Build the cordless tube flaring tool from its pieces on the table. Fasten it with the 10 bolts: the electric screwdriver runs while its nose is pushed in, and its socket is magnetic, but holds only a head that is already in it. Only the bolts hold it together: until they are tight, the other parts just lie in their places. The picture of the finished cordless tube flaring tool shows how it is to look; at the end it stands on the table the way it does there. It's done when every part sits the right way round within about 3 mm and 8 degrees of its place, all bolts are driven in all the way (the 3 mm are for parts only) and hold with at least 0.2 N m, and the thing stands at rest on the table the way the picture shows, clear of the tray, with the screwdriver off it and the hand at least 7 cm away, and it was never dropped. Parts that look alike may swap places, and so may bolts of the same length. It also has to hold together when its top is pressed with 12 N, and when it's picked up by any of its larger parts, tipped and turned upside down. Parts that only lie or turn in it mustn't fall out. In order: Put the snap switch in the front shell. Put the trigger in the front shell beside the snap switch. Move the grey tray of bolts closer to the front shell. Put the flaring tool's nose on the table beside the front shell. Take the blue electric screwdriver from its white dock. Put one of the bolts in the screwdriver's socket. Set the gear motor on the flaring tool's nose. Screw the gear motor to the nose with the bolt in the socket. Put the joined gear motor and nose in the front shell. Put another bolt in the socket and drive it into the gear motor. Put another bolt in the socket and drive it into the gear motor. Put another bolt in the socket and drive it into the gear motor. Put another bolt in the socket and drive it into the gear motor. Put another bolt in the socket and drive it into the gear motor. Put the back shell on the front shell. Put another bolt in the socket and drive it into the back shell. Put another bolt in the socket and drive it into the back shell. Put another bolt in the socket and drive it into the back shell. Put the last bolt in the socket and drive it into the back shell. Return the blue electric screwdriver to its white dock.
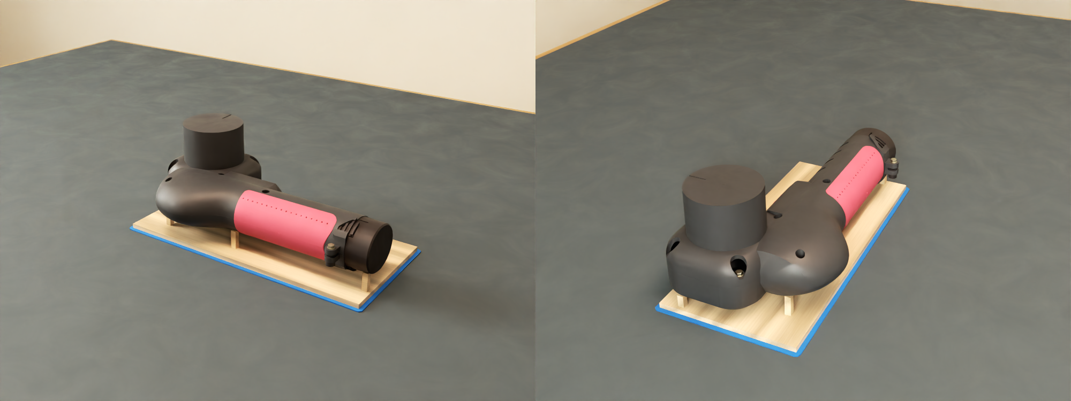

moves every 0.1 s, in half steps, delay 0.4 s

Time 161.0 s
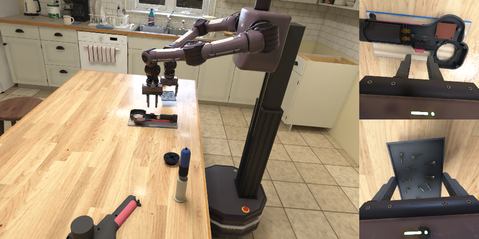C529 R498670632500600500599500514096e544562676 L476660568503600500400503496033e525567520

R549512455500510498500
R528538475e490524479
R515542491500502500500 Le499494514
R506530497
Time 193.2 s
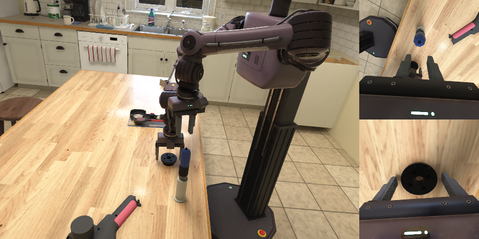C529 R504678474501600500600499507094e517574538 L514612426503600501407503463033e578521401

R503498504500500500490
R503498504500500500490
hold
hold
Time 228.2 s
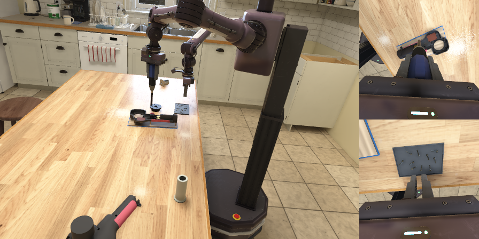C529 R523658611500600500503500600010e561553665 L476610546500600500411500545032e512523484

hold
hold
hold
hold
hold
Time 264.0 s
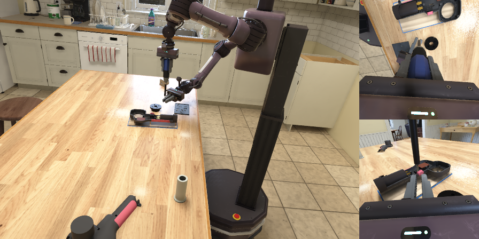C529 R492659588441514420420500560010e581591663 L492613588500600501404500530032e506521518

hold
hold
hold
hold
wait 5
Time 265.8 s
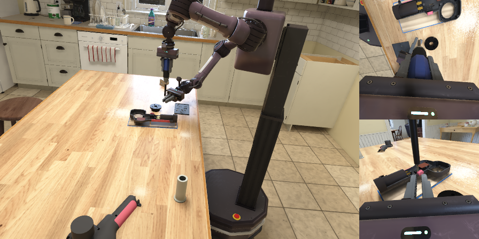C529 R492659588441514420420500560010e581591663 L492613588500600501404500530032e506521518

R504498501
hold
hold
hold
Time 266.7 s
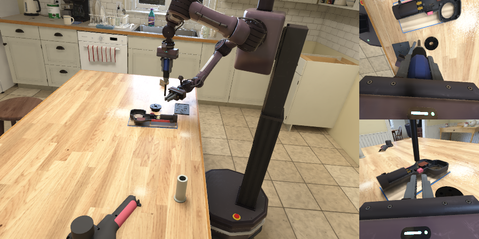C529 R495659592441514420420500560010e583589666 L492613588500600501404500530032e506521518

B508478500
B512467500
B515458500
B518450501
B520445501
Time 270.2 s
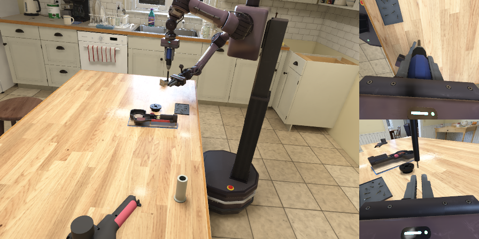C529 R496659653441514420419500559010e584589727 L494613649500600501404500529032e508521579

R500496559470524424500
R501498561470528422506
R501496561472532422500
R503496560472534422506
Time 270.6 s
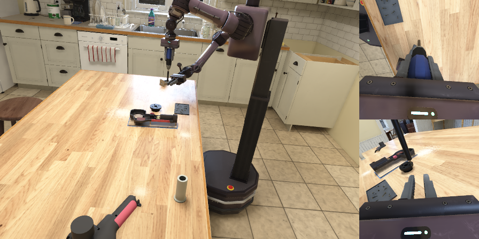C529 R496659658441521422426525563018e586586732 L494613649500600501404500529032e508521579

R503494560472540424500
R503496562473544426506
R503496562473548428500e502478512
R501496563475552429506
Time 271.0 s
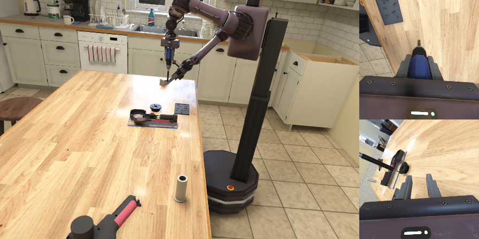C529 R496658672443539428470572562029e592579740 L494613649500600501404500529032e508521579

R503496560476554433500
R503496560476558435505
R503496560479562437500
R503496562481564440506
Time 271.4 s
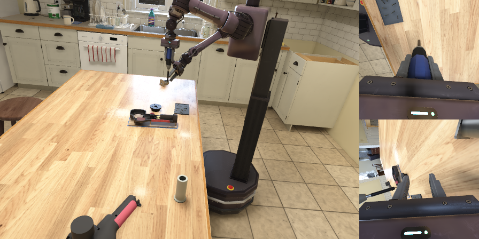C529 R496658686447556436535583543041e595574744 L494613649500600501404500529032e508521579

R505496562482566442500
R503494562484570444506
R503494560487572448500
R499502553488568455500e470496489
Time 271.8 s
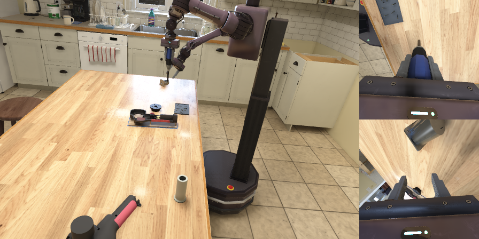C529 R496657701453571447582556502052e596571745 L494613649500600501404500529032e508521579

R491526528492550469500
R485542505496532480500
R486540490
R490526490500504500505
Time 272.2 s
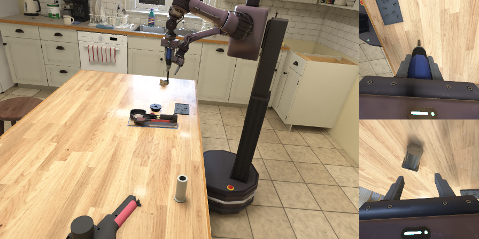C529 R497656715461583460585516450064e594570745 L494613649500600501404500529032e508521579

R499512492
hold
hold
R502498500500500500497
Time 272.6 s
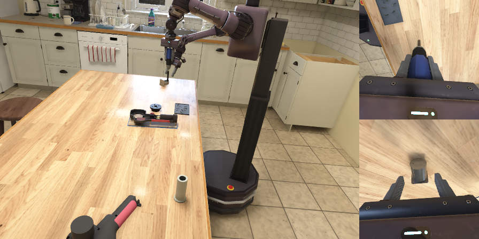C529 R494664719466588466570500429064e587572740 L494613649500600501404500529032e508521579

hold
hold
hold
hold
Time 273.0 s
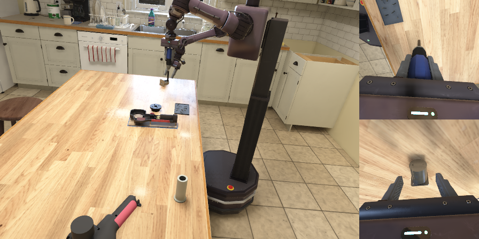C529 R493666718465587466570500428069e587574740 L494613649500600501404500529032e508521579

hold
hold
hold
hold
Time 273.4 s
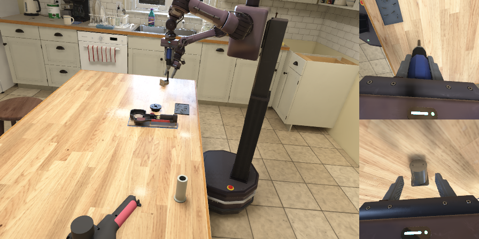C529 R493666718465587466570500428066e586574740 L494613649500600501404500529032e508521579

hold
hold
hold
hold
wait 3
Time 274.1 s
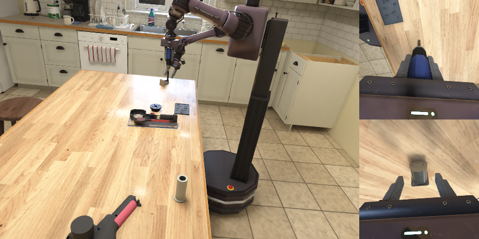C529 R493666718465587466570500428066e586574740 L494613649500600501404500529032e508521579

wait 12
R501502496
R497514492
R492526487
R487532484
R489532484
R489528486
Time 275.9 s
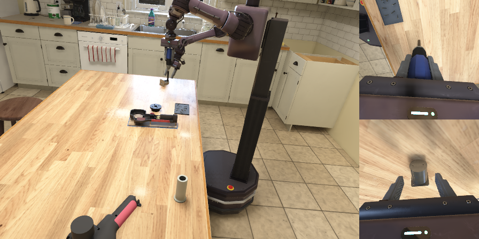C529 R493667718465587466570500428066e586574739 L494613649500600501404500529032e508521579

R492522489500500500500
R494516491
R497510494
R501504496
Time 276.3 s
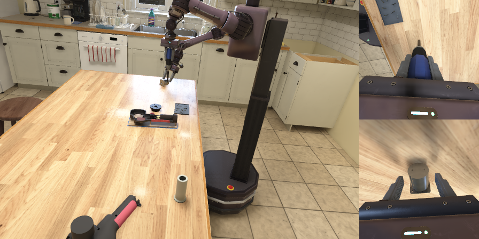C529 R490674715465587466570500429066e582577735 L494613649500600501404500529032e508521579

hold
hold
hold
hold
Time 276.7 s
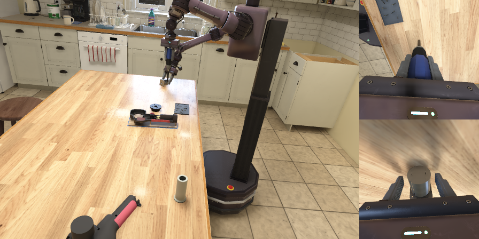C529 R488678714466587466570500429066e578579731 L494613649500600501404500529032e508521579

hold
hold
hold
hold
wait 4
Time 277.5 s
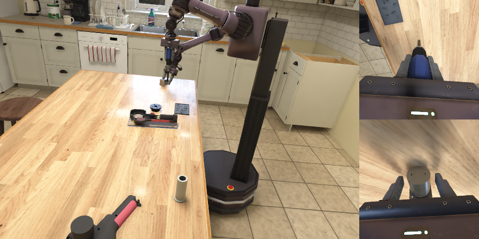C529 R488678714465587466570500429066e578579731 L494613649500600501404500529032e508521579

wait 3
R502498498500500500460
R502498498500500500460
R504496497500500500460
R504496499
hold
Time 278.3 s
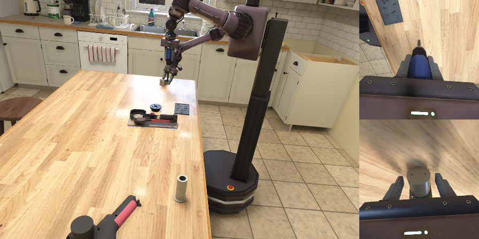C529 R488678714465587466570500429066e578579731 L494613649500600501404500529032e508521579

R504498497500500500460
R502498498500500500490
R502498498500500500490
R502498498502500502490
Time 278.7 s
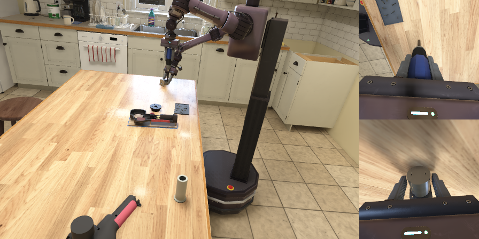C529 R488678714466587466570499429045e578579731 L494613649500600501404500529032e508521579

hold
R502498498500500500500
hold
hold
hold
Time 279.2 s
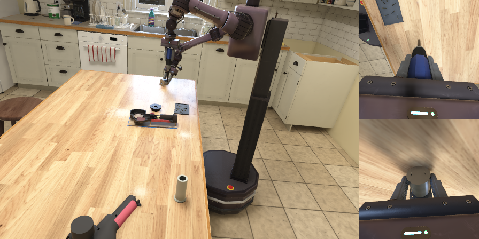C529 R488678714465587466570500429045e578579731 L494613649500600501404500529032e508521579

hold
hold
hold
hold
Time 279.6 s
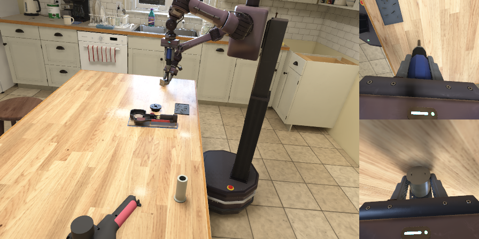C529 R488678714466587466570499429045e578579730 L494613649500600501404500529032e508521579

hold
hold
hold
hold
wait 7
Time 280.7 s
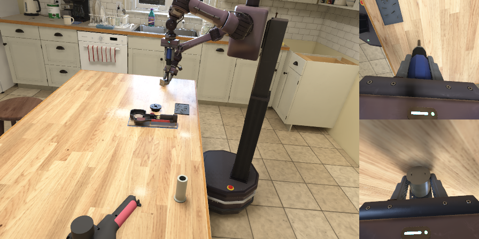C529 R488678714466587466570499429045e578579730 L494613649500600501404500529032e508521579

hold
hold
hold
hold
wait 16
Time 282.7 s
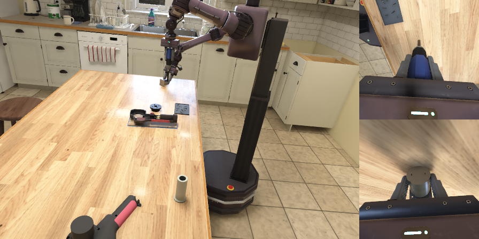C529 R488678714466587466570499429045e578579730 L494613649500600501404500529032e508521579

R502496498
R502486498
R502470498
R500444498
R504422499
R504430497
R504452497
R501474496
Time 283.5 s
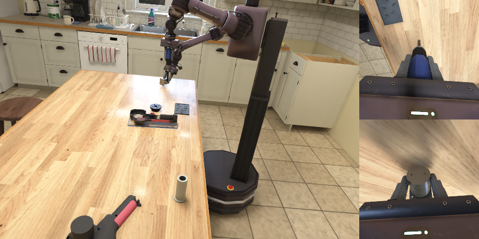C529 R488675714466588466570499429045e579578732 L493613649500600501404500529032e508521579

hold
R502494498
hold
hold
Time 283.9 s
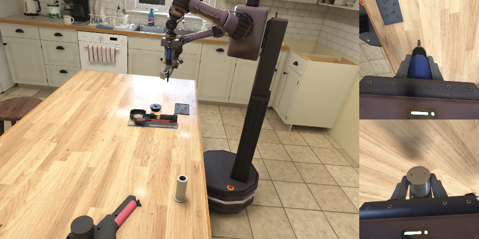C529 R488663714466588466570500429045e582574737 L494613649500600501404500529032e508521579

hold
hold
hold
B498506500
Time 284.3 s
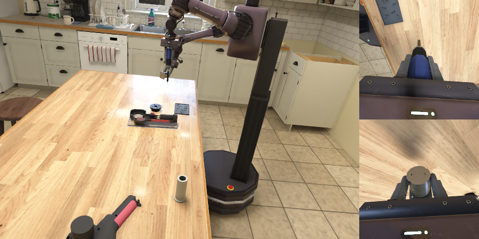C529 R488663714466588466570500429045e582573737 L494613649500600501404500529032e508521579

B494517500
B489530500
B485540500
B481549500
B479555500
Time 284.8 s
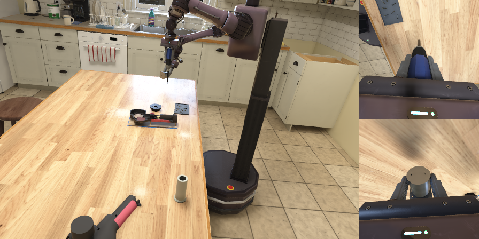C529 R488663713466588466570499429045e582573736 L494613649500600500404500529032e508521578

R504494499 B479557500
B479557500
B479555499
B481550499
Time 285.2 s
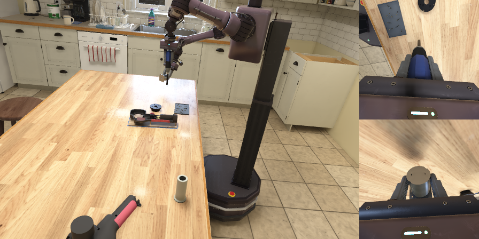C529 R488663695466588466570500429045e582573719 L493613630500600501404500529032e508521559

B484543500
B487534500
B491523500
B496511500
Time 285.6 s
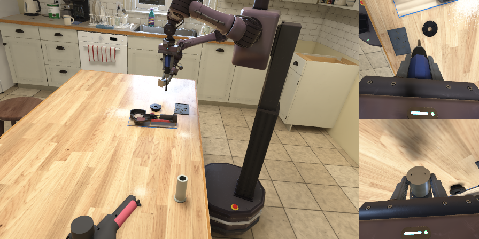C529 R488663668466588466570500428045e582573691 L493613603500600501404500529032e507521534

hold
hold
R504494501498500502500
hold
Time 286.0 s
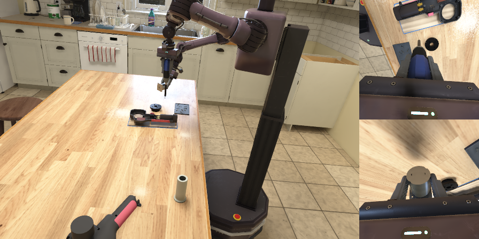C529 R487662650466588467570500429045e581573675 L492613586500600501404500529032e507521517

hold
hold
hold
hold
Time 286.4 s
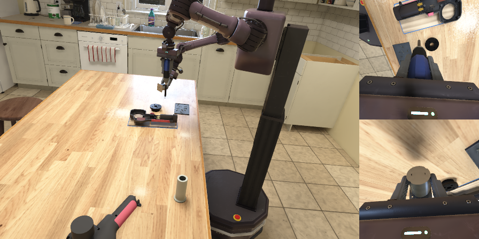C529 R487663652466587466570500428045e582573674 L493614587500600500404500530032e507521517

hold
hold
hold
hold
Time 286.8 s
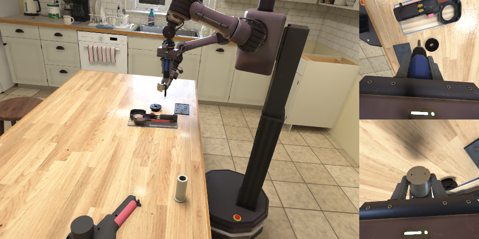C529 R487663650465587466570500428045e582573674 L493613586500600501404500529032e507521516

hold
hold
hold
hold
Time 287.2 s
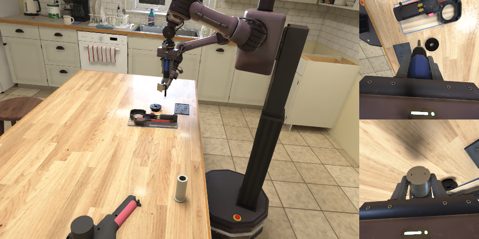C529 R487663651465587466570500428045e582573674 L493613587500600501404500529032e507521516

hold
hold
hold
R504492497501496504500
R506492497504484509500
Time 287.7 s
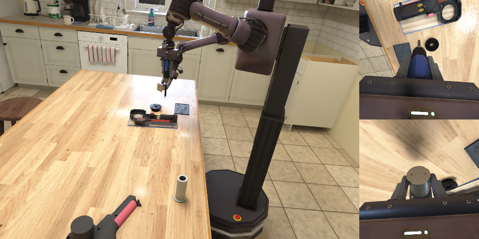C529 R487663651465587466570500428045e582573674 L493613586500600501404500529032e507521516

R509494494505468515500
R510492490509450527500
R512490490515436538500
R514490489518428544500
